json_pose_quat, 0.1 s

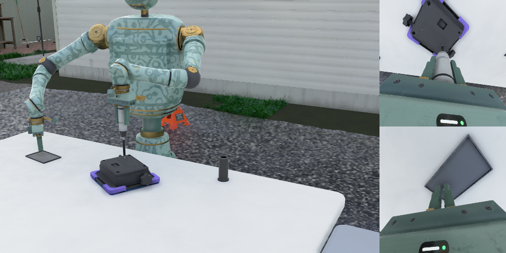R 390 -411 37, -1 2 -100, 83 56 0, 8. L 489 77 236, 2 -1 -100, -26 -97 0, 34. Base. Camera 2069 875 742, -91 -29 -29, -30 95 -1
{"right": {"position": [0.390, -0.411, 0.037], "rotation": [0.008, -0.469, -0.883, -0.007], "gripper": 0.008}, "left": {"position": [0.489, 0.077, 0.236], "rotation": [0.002, 0.991, -0.132, 0.010], "gripper": 0.034}, "base": [0.000, 0.000, 0.000]}

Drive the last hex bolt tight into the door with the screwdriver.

{"right": {"rotation": [0.008, -0.470, -0.883, -0.007], "gripper": 0.009}, "left": {"position": [0.489, 0.077, 0.237], "gripper": 0.000}}
